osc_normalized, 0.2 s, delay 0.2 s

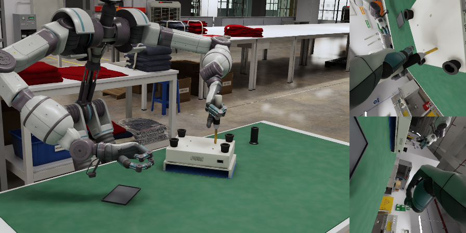R 762 -386 144, 97 5 -22, 1 97 25, 0, tips 24 50 133, 28 65 134, 9 54 85. L 772 91 239, 88 5 -48, 10 95 29, 0, tips 84 -118 97, 31 -48 97, 7 -50 89. Base. Camera 1757 -1418 715, -63 73 -26, 75 66 3

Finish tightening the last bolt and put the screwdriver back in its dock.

[0.000, 0.000, 0.000, 0.000, 0.000, 0.000, 0.99, 0.000, 0.000, 0.000, 0.000, 0.000, 0.000, 0.000, 0.000, 0.000, 0.000, 0.000, 0.000, 0.000, 0.000, 0.000, 1.00, 0.000, 0.000, 0.000, 0.000, 0.000, 0.000, 0.000, 0.000, 0.000, 0.000, 0.000, 0.000]
